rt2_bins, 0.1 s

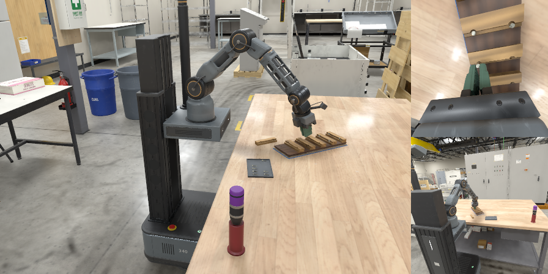R 575 -78 58, 26 19 -95, 59 -81 0, 6. Base. Camera 471 -1516 616, -23 89 -38, 97 24 -3

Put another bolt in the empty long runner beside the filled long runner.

0 128 128 127 128 128 128 255 128 128 128
